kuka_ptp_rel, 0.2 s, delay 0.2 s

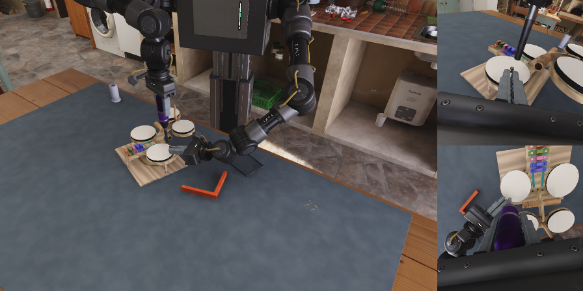R joints 106 14 -111 106 -70 11 34, 489 -104 268, 0 0 -100, -55 -84 0, 35. L joints 56 17 -103 69 -2 33 -128, 498 -81 102, -8 -97 -24, -100 8 0, 2. Torso joints 808. Camera 1305 314 823, -76 -20 -62, -26 96 0

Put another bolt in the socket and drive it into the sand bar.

R: GRIP(24.9)
L: PTP_REL {A1 -0.07, A2 -0.17, A3 -0.01, A4 -0.09, A5 0.02, A6 -0.10, A7 -0.02}
L: GRIP(4.1)
